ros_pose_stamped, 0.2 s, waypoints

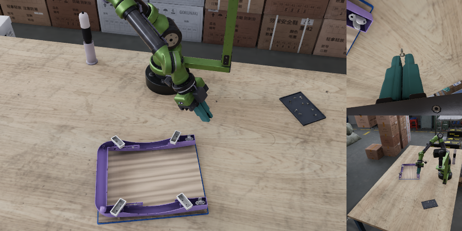R 288 179 125, 1 51 -86, -90 39 22, 6. Camera 1114 230 961, -69 -13 -71, -18 98 0
pose: {position: {x: 0.2881, y: 0.1794, z: 0.1248}, orientation: {x: -0.506, y: 0.821, z: 0.221, w: 0.145}}
gripper: {position: 0.0055}

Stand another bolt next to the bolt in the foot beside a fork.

pose: {position: {x: 0.2920, y: 0.1695, z: 0.1246}, orientation: {x: -0.512, y: 0.812, z: 0.234, w: 0.157}}
gripper: {position: 0.0057}
